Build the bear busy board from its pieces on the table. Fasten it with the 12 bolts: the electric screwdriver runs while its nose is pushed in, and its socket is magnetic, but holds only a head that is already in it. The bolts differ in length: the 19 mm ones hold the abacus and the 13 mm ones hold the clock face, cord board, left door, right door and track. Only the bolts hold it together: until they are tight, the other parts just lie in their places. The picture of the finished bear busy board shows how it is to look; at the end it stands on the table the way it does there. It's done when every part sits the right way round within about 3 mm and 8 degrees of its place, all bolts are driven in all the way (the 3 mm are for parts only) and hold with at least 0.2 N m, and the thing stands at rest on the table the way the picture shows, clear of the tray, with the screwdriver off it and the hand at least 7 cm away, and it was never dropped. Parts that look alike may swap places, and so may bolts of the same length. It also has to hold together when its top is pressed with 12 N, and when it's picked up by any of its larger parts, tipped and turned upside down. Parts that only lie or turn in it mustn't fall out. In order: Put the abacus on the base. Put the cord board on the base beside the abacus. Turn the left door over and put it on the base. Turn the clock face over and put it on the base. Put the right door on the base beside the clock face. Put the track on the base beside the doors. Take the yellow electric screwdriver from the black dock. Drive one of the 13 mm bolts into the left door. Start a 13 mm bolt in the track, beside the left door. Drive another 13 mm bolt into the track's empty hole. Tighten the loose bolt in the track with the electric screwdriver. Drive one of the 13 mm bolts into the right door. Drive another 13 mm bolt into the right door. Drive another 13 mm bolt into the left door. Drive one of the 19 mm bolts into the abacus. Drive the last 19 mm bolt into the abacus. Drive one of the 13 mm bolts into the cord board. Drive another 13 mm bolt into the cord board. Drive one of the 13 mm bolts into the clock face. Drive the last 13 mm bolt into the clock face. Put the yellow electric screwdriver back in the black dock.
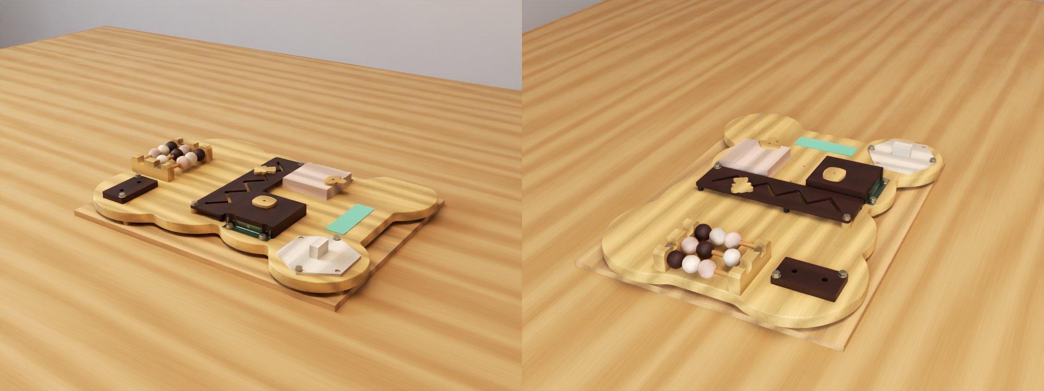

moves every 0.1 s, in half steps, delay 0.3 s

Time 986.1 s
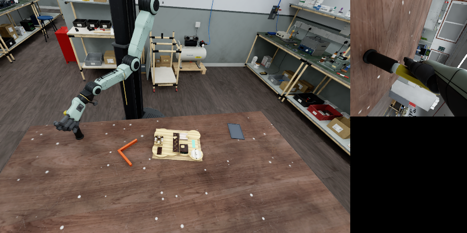C542 R350674408412539471535510407000t580614595i530597626m506601633r482594627e429634525

hold
R506500499
R517500498
R527498494
R527496492
R533496489
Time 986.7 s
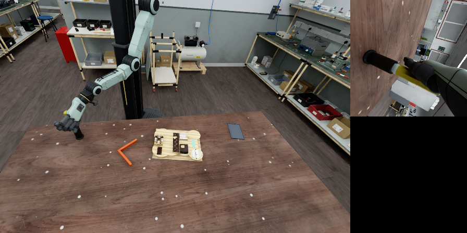C542 R351674407412539471535510407000t580614595i530597626m506601633r482594627e430635525

R541498487
R558498484
R578496480
R586494478
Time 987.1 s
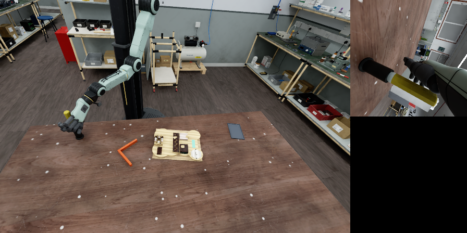C542 R359673405412539471535510407000t580614595i530597626m506601633r482594627e434636525

R580494479
R564496483
R545496487
R527498492
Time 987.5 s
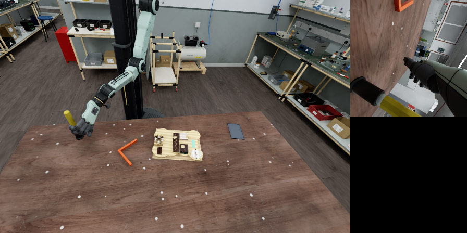C542 R377672400412539471535510407000t580614595i530597626m506601633r482595627e441637525

hold
hold
hold
hold
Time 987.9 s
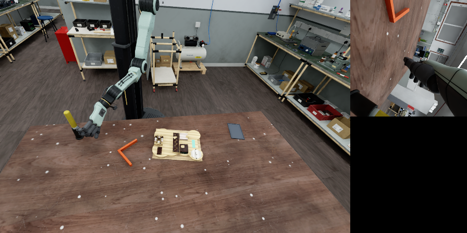C542 R383672398412539471535510407000t580614595i530597626m506601633r482595627e444637524

hold
hold
hold
hold
